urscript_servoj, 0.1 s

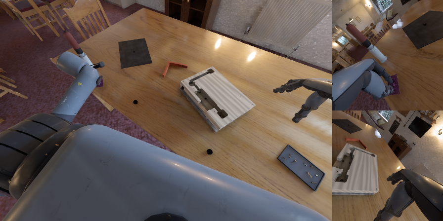R joints -7 69 19 141 72 -79 22, 453 -300 194, -1 0 -100, 94 34 -1, 96, tips 17 -13 122, 29 106 123, 6 107 125, -18 107 121. L joints -27 43 19 128 18 -84 58, 379 538 49, 0 0 -100, -58 -82 0, 0, tips 17 -36 123, 24 -55 125, 6 -44 70, -13 -40 63. Torso joints 554. Base. Head 21 62. Camera 110 23 530, 44 17 -88, 36 -93 0
servoj([-0.1186, 1.2105, 0.3344, 2.4591, 1.2558, -1.3810, 0.3820]) # right
rq_move(0) # right
set_thumb([0.017, -0.013, 0.122]) # right
set_index([0.029, 0.106, 0.123]) # right
set_middle([0.006, 0.107, 0.125]) # right
set_ring([-0.018, 0.107, 0.121]) # right
servoj([-0.4667, 0.7484, 0.3395, 2.2299, 0.3133, -1.4747, 1.0194]) # left
rq_move(255) # left
set_thumb([0.017, -0.036, 0.123]) # left
set_index([0.024, -0.055, 0.125]) # left
set_middle([0.006, -0.044, 0.070]) # left
set_ring([-0.013, -0.040, 0.063]) # left
set_torso([0.554])
set_base([0.000, 0.000, 0.0000])
set_head([0.3657, 1.0858])

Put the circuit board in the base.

set_index([0.029, 0.106, 0.124]) # right
servoj([-0.4577, 0.7585, 0.3577, 2.2374, 0.3336, -1.4982, 1.0115]) # left
rq_move(254) # left
set_thumb([0.018, -0.039, 0.123]) # left
set_index([0.024, -0.052, 0.124]) # left
set_ring([-0.013, -0.041, 0.063]) # left
set_base([0.000, 0.000, 0.0001])
